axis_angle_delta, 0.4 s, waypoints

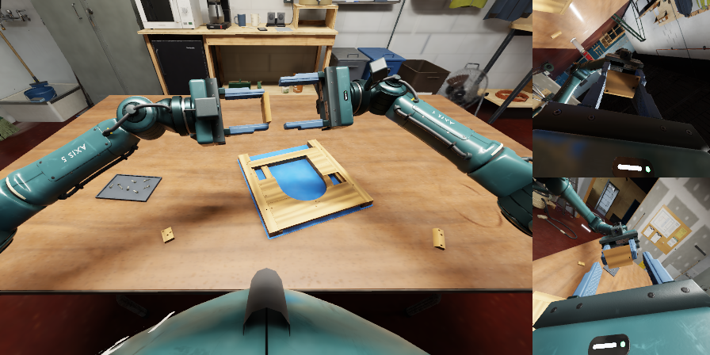R 486 -42 265, -20 98 1, 63 12 76, 73. L 476 13 256, 21 -98 -2, 64 12 76, 52. Base. Head 0 44. Camera 112 0 428, 72 0 -69, 0 -100 0

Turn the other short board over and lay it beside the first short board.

right position: 0.0 0.1 0.0; rotation: -0.07 -0.65 -0.76 0.1
left position: 0.1 -0.3 0.2; rotation: -0.75 -0.67 0.05 0.8; gripper: 4.9
base: 0.0 0.0 0.0
